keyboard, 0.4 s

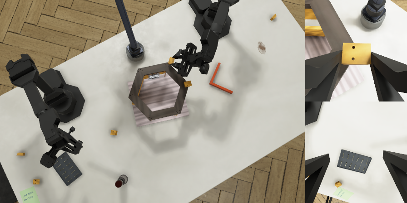R -343 1147 41, -1 100 -3, 87 -1 -50, 66. L 102 1183 413, -58 79 18, 32 2 95, 31. Camera 1414, 0 98 19, 100 0 0

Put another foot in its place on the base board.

L> a10 f12 x4
